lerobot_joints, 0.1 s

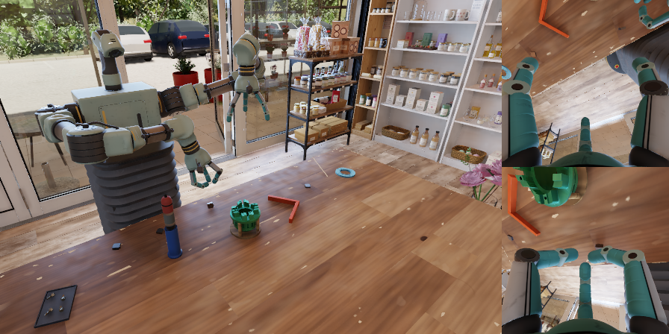R joints 94 -2 -94 101 -120 80 43, 396 183 907, 10 32 -94, -76 -59 -28, 15, tips 0 -20 136, 12 6 134, -12 6 134. L joints 125 70 -89 112 -133 159 -111, 349 390 1116, 0 0 -100, 0 -100 0, 142, tips 0 82 147, 71 -41 147, -71 -41 147. Torso joints 305. Base. Camera 1252 -254 1460, -72 52 -46, 59 81 -1
{"right_j1.pos": 94.5, "right_j2.pos": -2.4, "right_j3.pos": -94.4, "right_j4.pos": 101.2, "right_j5.pos": -119.9, "right_j6.pos": 80.0, "right_j7.pos": 43.4, "right_grip.pos": 11, "right_thumb_x.pos": 0.0, "right_thumb_y.pos": -20.5, "right_thumb_z.pos": 135.8, "right_index_x.pos": 11.6, "right_index_y.pos": 6.4, "right_index_z.pos": 133.8, "right_middle_x.pos": -11.6, "right_middle_y.pos": 6.4, "right_middle_z.pos": 133.8, "left_j1.pos": 125.5, "left_j2.pos": 70.3, "left_j3.pos": -88.5, "left_j4.pos": 112.2, "left_j5.pos": -133.5, "left_j6.pos": 159.0, "left_j7.pos": -111.2, "left_grip.pos": 100, "left_thumb_x.pos": 0.0, "left_thumb_y.pos": 82.0, "left_thumb_z.pos": 146.6, "left_index_x.pos": 71.1, "left_index_y.pos": -41.0, "left_index_z.pos": 146.5, "left_middle_x.pos": -71.1, "left_middle_y.pos": -41.0, "left_middle_z.pos": 146.5, "t1.pos": 305.0, "forward.pos": 0.0, "left.pos": 0.0, "turn_left.pos": 0.0}

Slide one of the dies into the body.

{"right_j1.pos": 91.4, "right_j2.pos": -5.5, "right_j3.pos": -99.1, "right_j4.pos": 99.3, "right_j5.pos": -123.7, "right_j6.pos": 72.7, "right_j7.pos": 32.0, "right_grip.pos": 2, "right_thumb_x.pos": 0.0, "right_thumb_y.pos": -15.5, "right_thumb_z.pos": 129.4, "right_index_x.pos": 7.8, "right_index_y.pos": 4.5, "right_index_z.pos": 123.9, "right_middle_x.pos": -7.8, "right_middle_y.pos": 4.6, "right_middle_z.pos": 123.9, "left_j1.pos": 125.5, "left_j2.pos": 70.3, "left_j3.pos": -88.5, "left_j4.pos": 112.2, "left_j5.pos": -133.5, "left_j6.pos": 159.0, "left_j7.pos": -111.2, "left_grip.pos": 100, "left_thumb_x.pos": 0.0, "left_thumb_y.pos": 82.0, "left_thumb_z.pos": 146.6, "left_index_x.pos": 71.1, "left_index_y.pos": -41.0, "left_index_z.pos": 146.5, "left_middle_x.pos": -71.1, "left_middle_y.pos": -41.0, "left_middle_z.pos": 146.5, "t1.pos": 305.0, "forward.pos": 0.0, "left.pos": 0.0, "turn_left.pos": 0.0}
